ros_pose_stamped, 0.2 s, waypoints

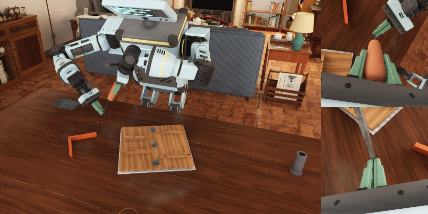R 455 -141 68, 12 71 -70, 99 -17 0, 2. L 473 -38 227, -8 -49 -87, -89 -36 29, 32. Base. Camera 1484 552 784, -82 -29 -50, -34 94 1
right_pose: {position: {x: 0.4549, y: -0.1409, z: 0.0680}, orientation: {x: -0.704, y: -0.594, z: -0.297, w: 0.251}}
right_gripper: {position: 0.0016}
left_pose: {position: {x: 0.4731, y: -0.0381, z: 0.2265}, orientation: {x: 0.819, y: -0.512, z: 0.098, w: 0.240}}
left_gripper: {position: 0.0317}
base: {forward: 0.0000, left: 0.0000, turn_left: 0.000}

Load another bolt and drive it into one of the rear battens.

right_pose: {position: {x: 0.4549, y: -0.1406, z: 0.0687}, orientation: {x: -0.704, y: -0.594, z: -0.298, w: 0.251}}
right_gripper: {position: 0.0000}
left_pose: {position: {x: 0.4722, y: -0.0384, z: 0.2265}, orientation: {x: 0.846, y: -0.465, z: 0.084, w: 0.247}}
left_gripper: {position: 0.0004}
base: {forward: 0.0000, left: 0.0001, turn_left: 0.000}
